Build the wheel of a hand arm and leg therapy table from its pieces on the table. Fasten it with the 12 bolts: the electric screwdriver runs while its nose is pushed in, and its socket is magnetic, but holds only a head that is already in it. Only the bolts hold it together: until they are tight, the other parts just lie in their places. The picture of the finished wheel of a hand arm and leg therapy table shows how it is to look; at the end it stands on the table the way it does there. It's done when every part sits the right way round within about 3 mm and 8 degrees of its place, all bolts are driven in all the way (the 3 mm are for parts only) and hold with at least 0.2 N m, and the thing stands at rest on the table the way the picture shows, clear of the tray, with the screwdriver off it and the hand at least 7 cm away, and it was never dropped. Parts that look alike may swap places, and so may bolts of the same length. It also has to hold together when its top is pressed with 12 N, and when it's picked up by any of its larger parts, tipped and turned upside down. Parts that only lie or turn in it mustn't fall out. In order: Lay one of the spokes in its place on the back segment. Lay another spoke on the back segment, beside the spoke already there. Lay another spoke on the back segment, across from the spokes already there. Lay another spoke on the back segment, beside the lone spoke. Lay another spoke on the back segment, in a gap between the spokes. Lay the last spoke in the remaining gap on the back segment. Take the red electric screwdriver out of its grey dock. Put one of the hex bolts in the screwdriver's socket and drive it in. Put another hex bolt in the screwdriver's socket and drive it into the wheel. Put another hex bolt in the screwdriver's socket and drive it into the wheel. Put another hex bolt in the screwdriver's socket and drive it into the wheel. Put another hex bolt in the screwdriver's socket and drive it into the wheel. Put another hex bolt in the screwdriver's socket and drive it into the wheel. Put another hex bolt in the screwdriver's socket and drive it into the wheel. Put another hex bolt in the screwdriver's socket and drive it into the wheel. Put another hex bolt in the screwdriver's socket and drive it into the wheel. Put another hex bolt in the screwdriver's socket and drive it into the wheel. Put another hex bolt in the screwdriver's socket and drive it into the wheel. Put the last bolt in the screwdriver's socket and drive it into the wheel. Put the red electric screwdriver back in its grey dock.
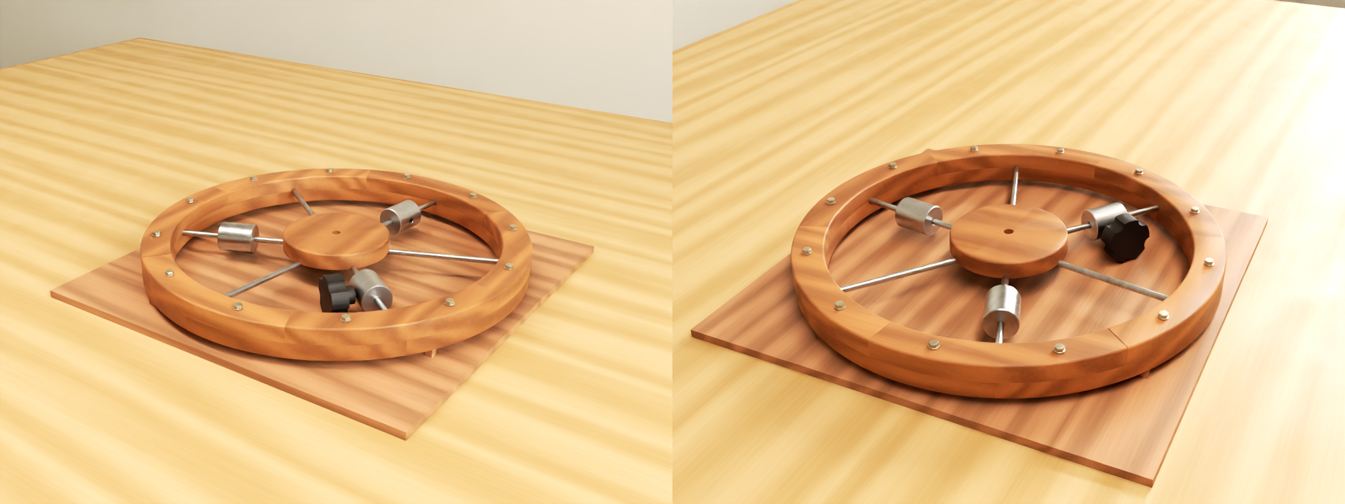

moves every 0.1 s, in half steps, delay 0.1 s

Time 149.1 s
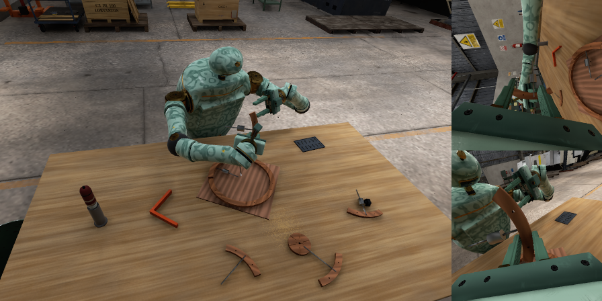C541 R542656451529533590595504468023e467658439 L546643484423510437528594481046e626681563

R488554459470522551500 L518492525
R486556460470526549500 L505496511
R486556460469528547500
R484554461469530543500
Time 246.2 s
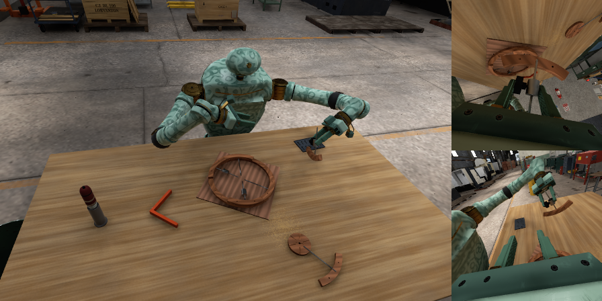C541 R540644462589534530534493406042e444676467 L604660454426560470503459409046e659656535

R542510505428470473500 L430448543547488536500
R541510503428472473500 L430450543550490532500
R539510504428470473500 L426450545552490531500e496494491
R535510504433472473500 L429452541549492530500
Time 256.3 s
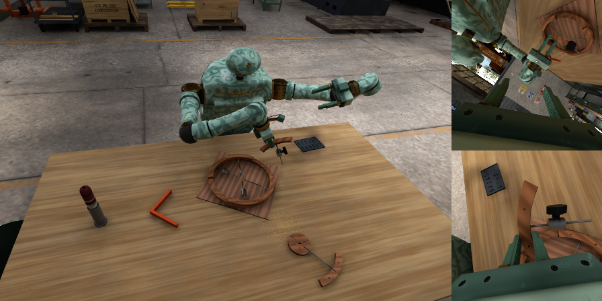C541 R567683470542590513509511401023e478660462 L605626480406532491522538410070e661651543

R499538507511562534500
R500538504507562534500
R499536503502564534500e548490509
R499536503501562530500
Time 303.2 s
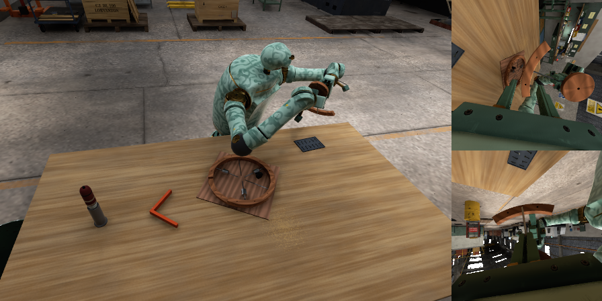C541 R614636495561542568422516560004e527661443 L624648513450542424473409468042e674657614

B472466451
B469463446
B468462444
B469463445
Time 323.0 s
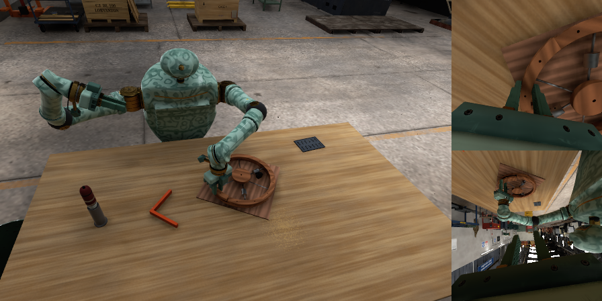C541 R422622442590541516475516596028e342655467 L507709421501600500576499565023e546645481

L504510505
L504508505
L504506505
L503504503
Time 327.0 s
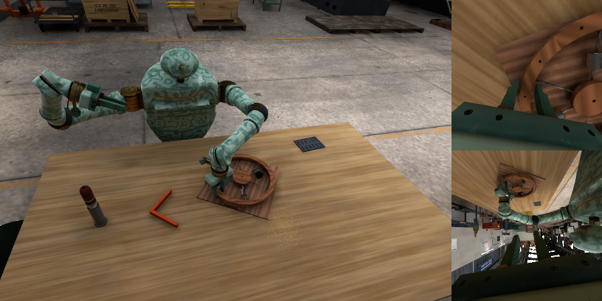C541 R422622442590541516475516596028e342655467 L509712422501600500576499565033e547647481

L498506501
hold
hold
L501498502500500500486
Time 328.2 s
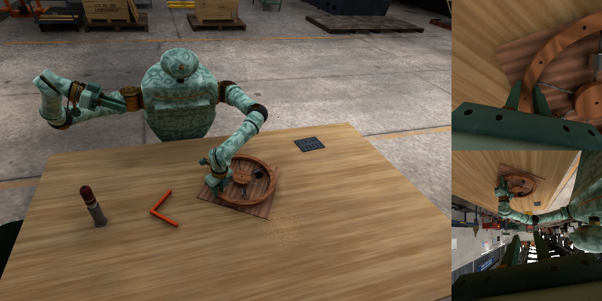C541 R422622442590541516475516596028e342655467 L508713422501600501576499565023e547648481

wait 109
L500500500499502498514
hold
L498498501500500500500
L499490503
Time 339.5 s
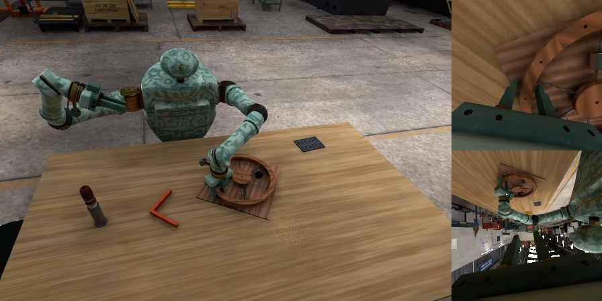C541 R422622442590541516475516596028e342655467 L508713422501600500577499564037e547648481

L501482502
L502470499
L501458497
L500442500
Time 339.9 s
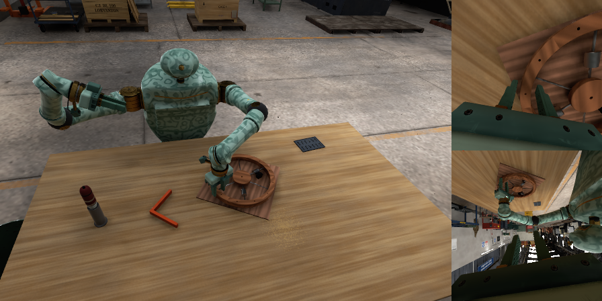C541 R422622442590541516475516596028e342655467 L509709421501600500576499565037e547646481

L500428504
L501434506
L498452505
L496474502
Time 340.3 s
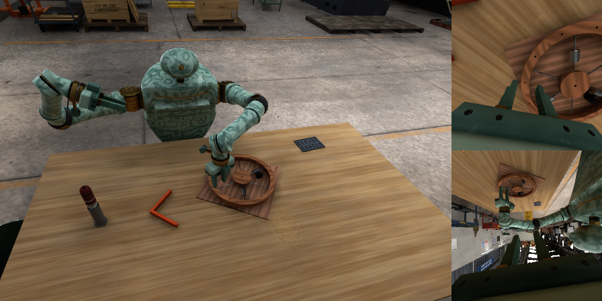C541 R422622442590541516475516596028e342655467 L508694422501600500576499565037e546637483

hold
hold
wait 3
R498498501 L501498502
R496488502 L502488504
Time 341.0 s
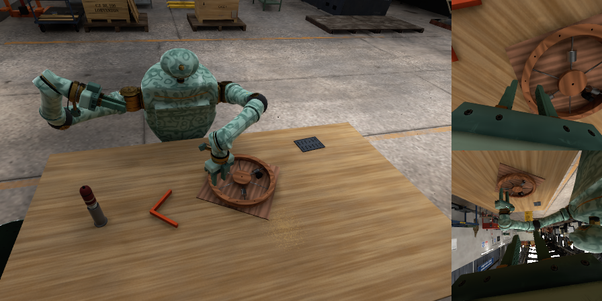C541 R422622442590541516475516596028e342655467 L508693422501600501576499565037e545636483

R495472504497500499500e502476505 L502470504498500501500e492470510
R499454507e503456512 L500454504e483450516
R498444510e503442516 L498440505497500499500e475442518
R500442504e505438515 L500442504e472444515
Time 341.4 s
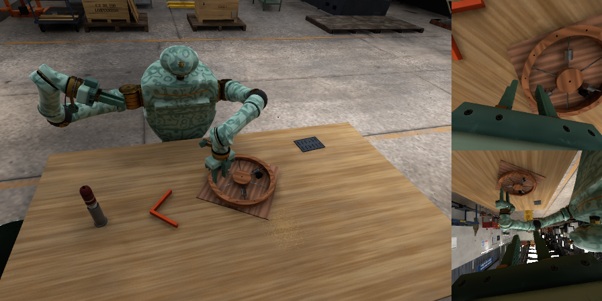C541 R421616443590541516475517595028e342650468 L508687422501600500576500565037e544630485

R501440497e507434515 L500442500e470442516
R500440500e508436514 L500442500e467446515
R501446502e508442514 L500446500e468454512
R501458497e508452512 L500458500500500500500e474464510
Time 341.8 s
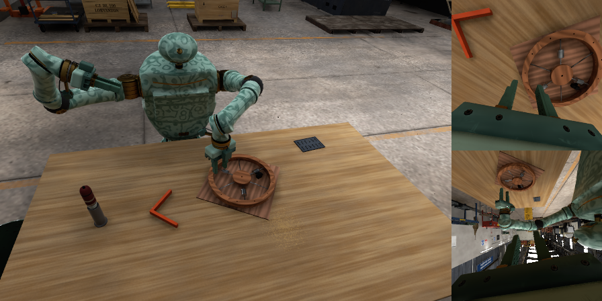C541 R421603443590541516475517595028e343636471 L508674422501600500576499565037e537618489

R501476493 L502476499
R502490495503500501500e506484504 L501492497e486492502
hold
L500496500500500500500
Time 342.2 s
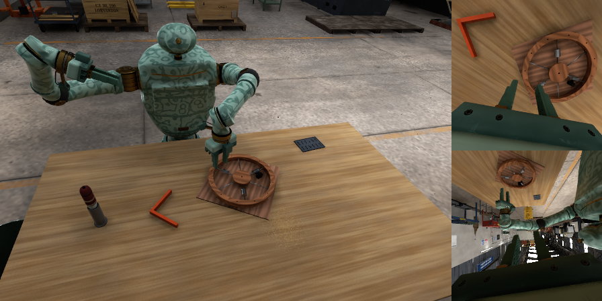C541 R422597442590541517475516595028e345628472 L508669422501600500576499565037e533612490

R499500503
L500498500
hold
hold
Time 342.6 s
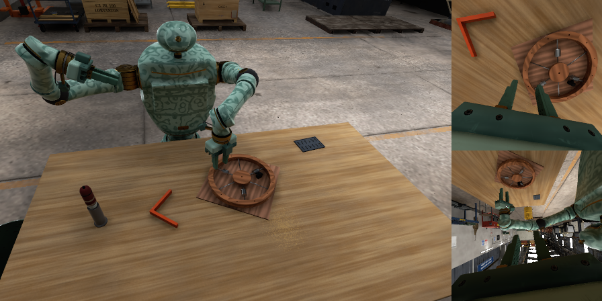C541 R422597442590541517475516596028e345628472 L508669422501600501576499565037e533613489

hold
hold
R499500498496500502500
R495506494491496504500
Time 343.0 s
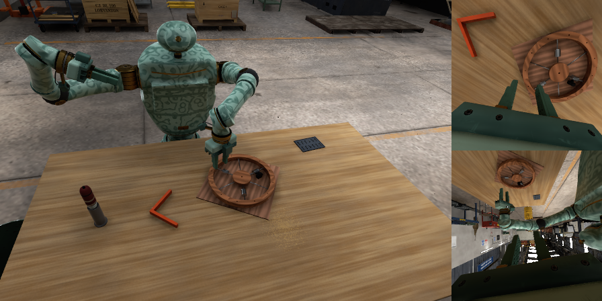C541 R422597442590541517475516596028e345628472 L508669422501600500576499565037e533612489

R491516484483492510500
R485528467473488517500
R479536454463482521504
R475542450457478526500
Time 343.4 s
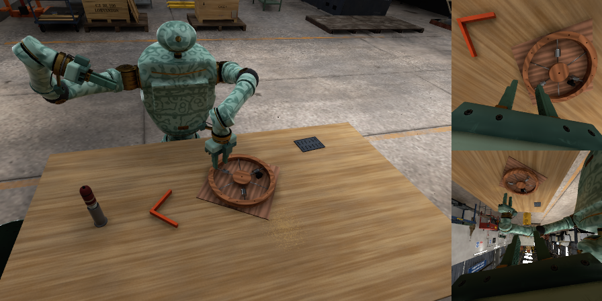C541 R419602436584552515466528590030e347625470 L508669422501600500576499565037e533612490

R471548445454476530515
R469550442455472531500
R469550442457468531511
R470554443458466532500
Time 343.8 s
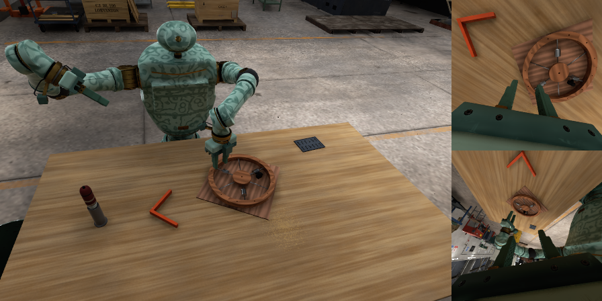C541 R413612424569572510442545568058e352618469 L508669422502600500576499565037e533612489

R468558444460466533500
R469558446465464534500
R468560444467462535500
R465562443468460536500
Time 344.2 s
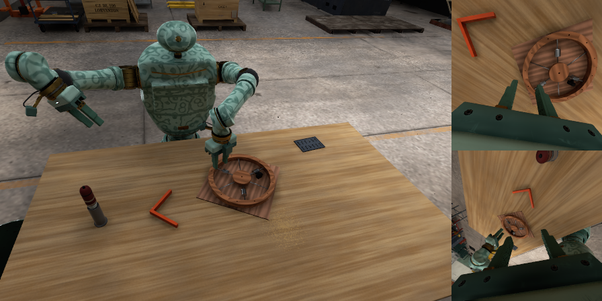C541 R406625411548588504417543536058e357613467 L508669422502600500576499565037e533612489

R465564441471458537500
R464568440475458538500
R466570441480458538500
R470572443483460534500
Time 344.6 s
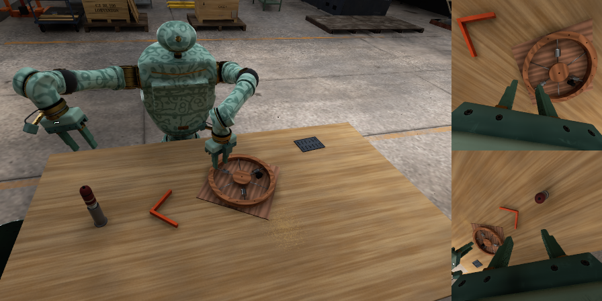C541 R399639398523597497403523500058e365613463 L508669422501600500576499565037e533612489

R475572450485466531500
R483568464490476522500
R492558477492486512500
R498540490496494506500
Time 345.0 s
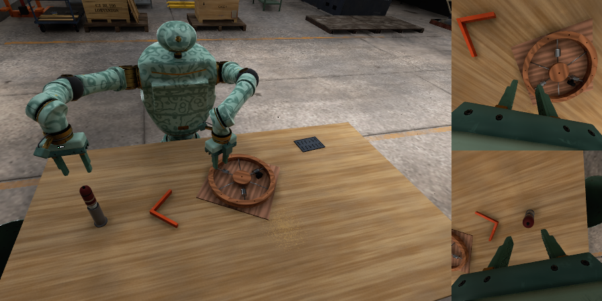C541 R395653389506600492403504478058e368616460 L508669422501600500576499565037e533612489

R499524498
hold
hold
hold
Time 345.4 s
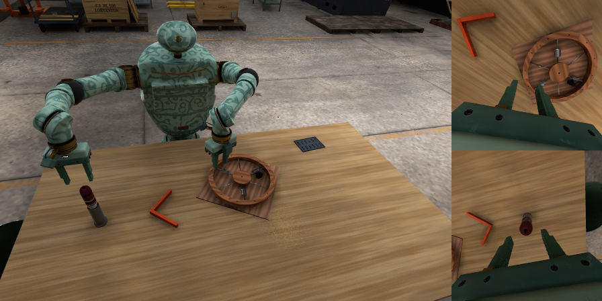C541 R394659388503600491403501475058e368620460 L508669422501600500576499565037e533612489

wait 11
R501502502
R502508504
R502518504
R503532501
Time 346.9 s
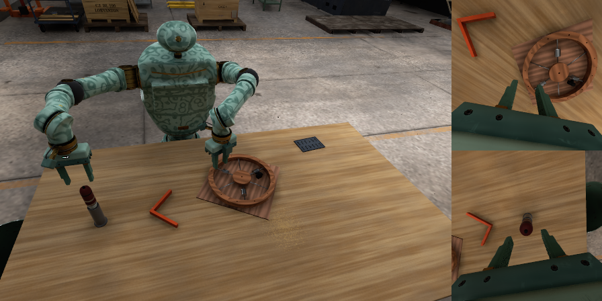C541 R394660388503600491403501475058e367620460 L508669422501600500576499565037e533612489

R502546499
R504560498
R503564497
R502566495
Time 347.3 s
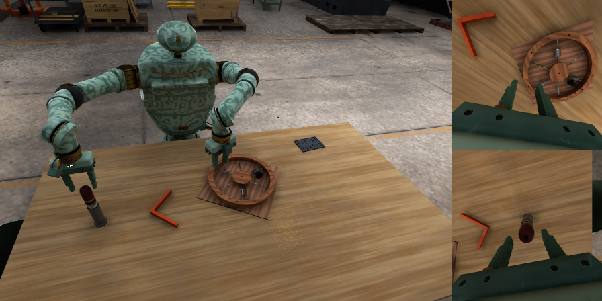C541 R395670388503600491403501475058e366625459 L508669422501600500576499565037e533612490

R502558495
R501542497
R500524500
R498512501
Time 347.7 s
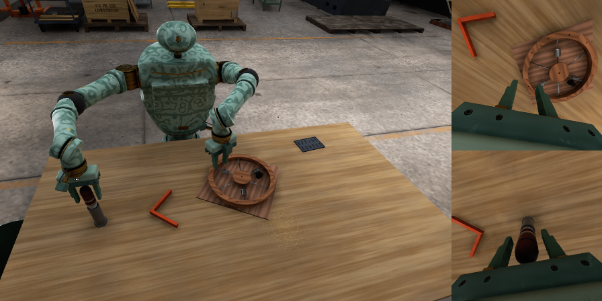C541 R395684387503600491403501475058e366633458 L508669422501600500576499565037e533612490

R500504500
hold
hold
R499498503498500501460
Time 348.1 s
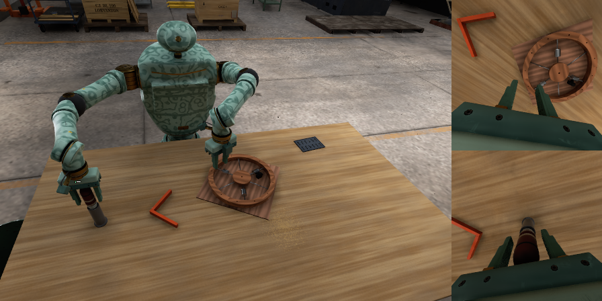C541 R395685386503600491403501475058e366633458 L508669422501600500576499565037e533612490

R499498503498500501460
R501498502500500500460
R501500502500500500490
R501500502500500500490
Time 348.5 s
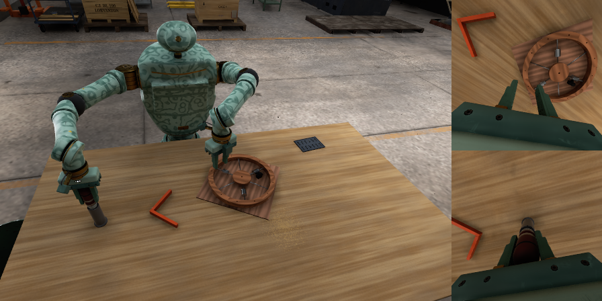C541 R395685386503599490403501475035e365633459 L508669422501600500576499565037e533612489

R500500500500500500490
hold
hold
hold
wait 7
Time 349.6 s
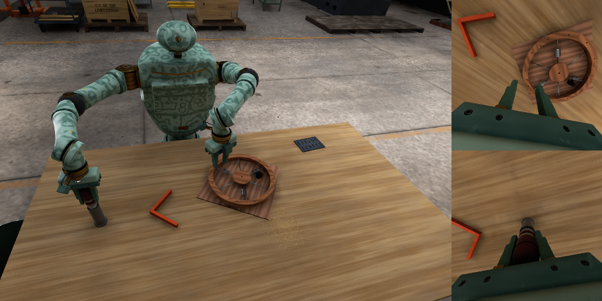C541 R395685386503599490403500475035e365633459 L508669422501600500576499565037e533612489

R500492500
R502478499
R502454499
R498430501
R498416501
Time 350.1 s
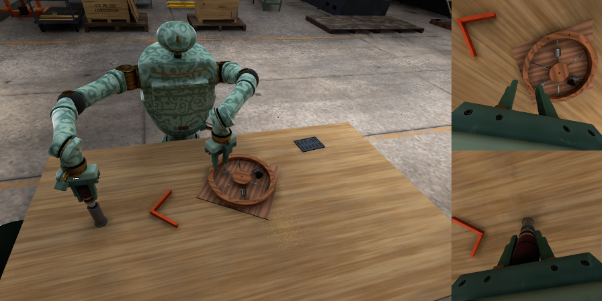C541 R395679386503599490403500475035e366631458 L508669422501600500576499565037e533612490

R500410500
R504412500
R505418502
R503432503
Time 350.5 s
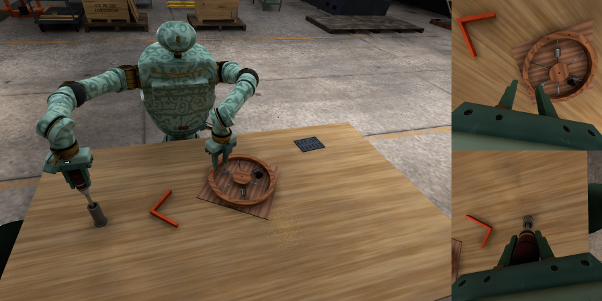C541 R396658386503599490403501475035e371619459 L508669422501600500576499565037e533612489

R502450504
R500470504
hold
hold
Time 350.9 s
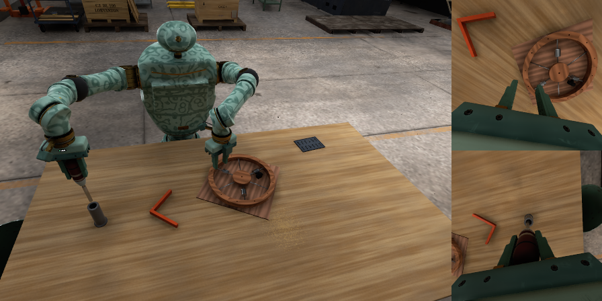C541 R396652386503599490403501475035e373615459 L508669422501600500576499565037e533612489

hold
hold
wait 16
B500505502
B501514505
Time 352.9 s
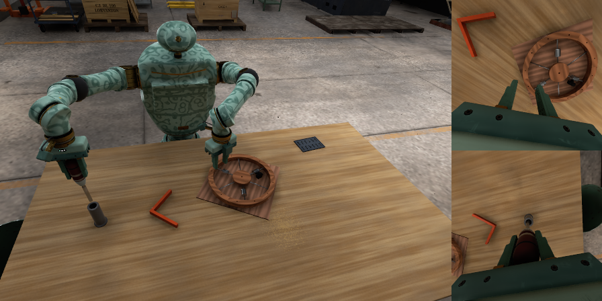C541 R396652386503599490403501475035e374615459 L508669422502600500576499565037e534612490

B501523508
B501531511
R503494503 B502539513
B502548516
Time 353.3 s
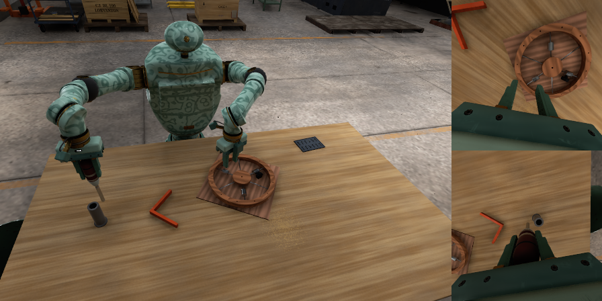C541 R412652387504599490404501473035e391615459 L524669426502600500574498567037e549612495

B502554518
B502560520
B502563522
B502566523
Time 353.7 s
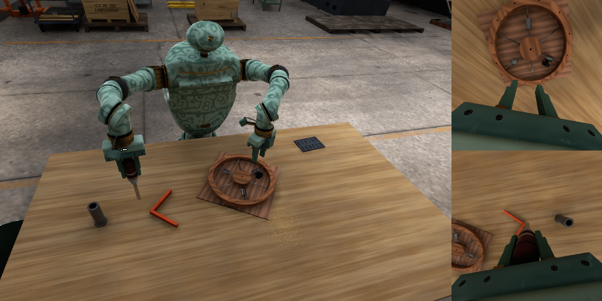C541 R447652391504599490406501467035e423615462 L556669436501600501570499571037e578612507

B502569524
B502569524
B502569523
B502567523
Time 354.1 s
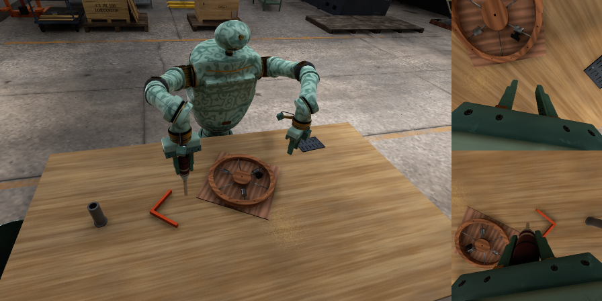C541 R483652397504599491408501461035e450615466 L589669449501600501566499575037e603612520

B502564522
B502560520
B502554519
B502547517
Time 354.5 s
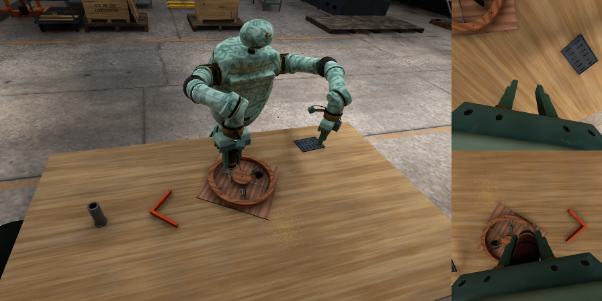C541 R526652408505599491411500455035e491615475 L628669467501600501560499580037e640612541

B501539513
B501531510
B501523508
B501514505
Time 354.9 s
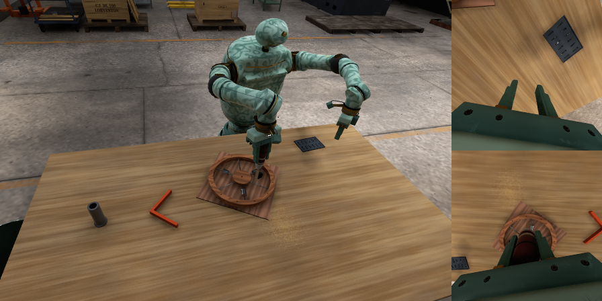C541 R546652414505599491412500452035e506615479 L646669477501600501557499582037e652612549

hold
hold
hold
hold
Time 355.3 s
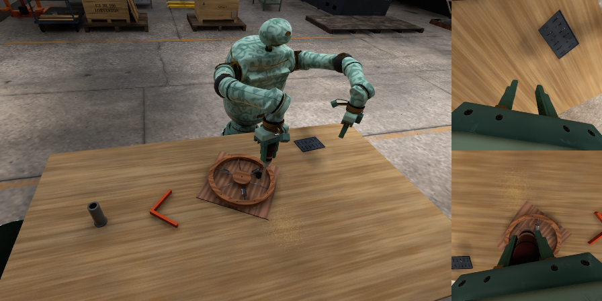C541 R551652415506599491413501451035e510615480 L650669479501600501557499582037e656612551

hold
hold
hold
hold
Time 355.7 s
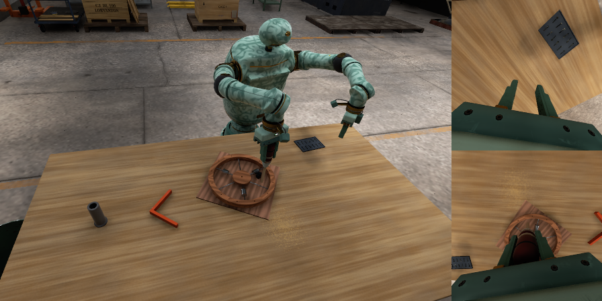C541 R551652415506599491413501451035e510615480 L650669479501600501557499582037e656612551

hold
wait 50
R501496508 L498502505500502500500
R506496519 L493510514500508500500
R517498538500502500500 L489522529500514500493
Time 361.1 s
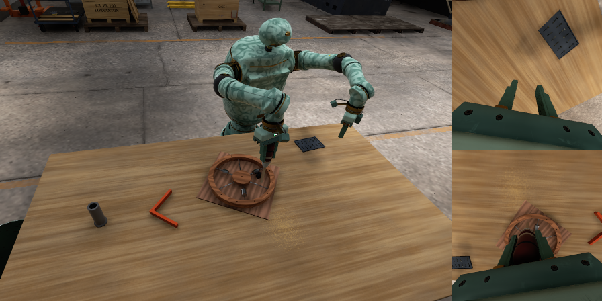C541 R551652416506599491413501451035e509615480 L650669479501600501557499582037e656612551

R530498561500504500500 L487536548500522500500
R540498578500506500500 L483548565499532503474
R542496587500506500500 L480554573499536503500
R543496590502506499500 L477562579501538502500
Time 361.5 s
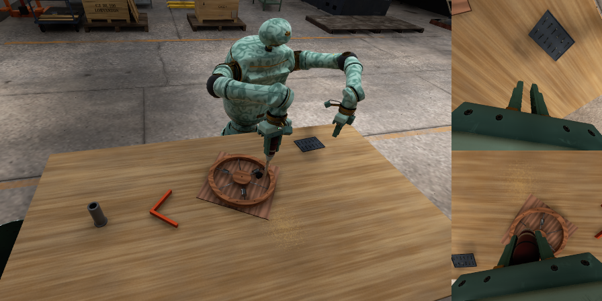C541 R557652427505599490412500453035e502616480 L647677488501600500570499571010e665613558

R542498588502506499500 L472564579500540500500
R546502591502506499500 L471564577501538502500
R548498597502508499500 L477562570501534502500
R549496598502508499500 L484558556501528502500
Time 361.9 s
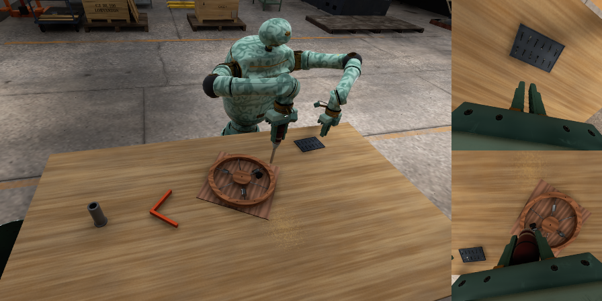C541 R567653449505599490409500458035e500616480 L640693507500600500589500545010e677618567

R547496599500506500500 L487554539500520500500
R545498594501506502500 L491546524500510500500
R543500584503506501500 L495534513
R535500568502504499500 L500518504
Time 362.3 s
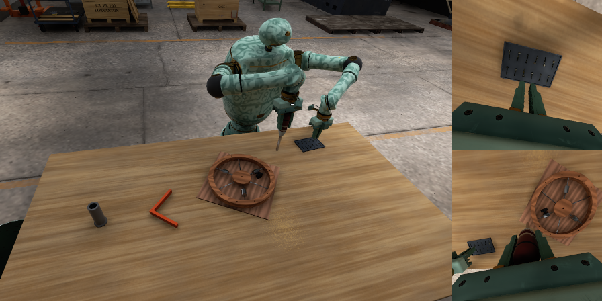C541 R577653469503599490407499463035e506616480 L638704514500600500594500534010e679623568

R525498550
R514496531500502500500
R504496514
hold
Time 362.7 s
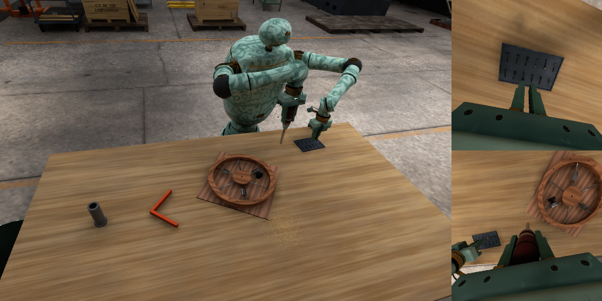C541 R582653478503599490406500465035e510616480 L638705514500600500594500534010e679623568

hold
hold
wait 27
L490502498500504500500
L479508492500508500500
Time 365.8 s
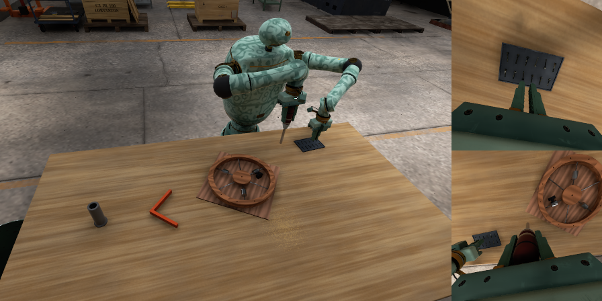C541 R582653478503599490406500465035e510616479 L638705514500600500594500533010e678624567

L469520485500512500500
L464530479500514500500
L473534484500510500500
L487534495
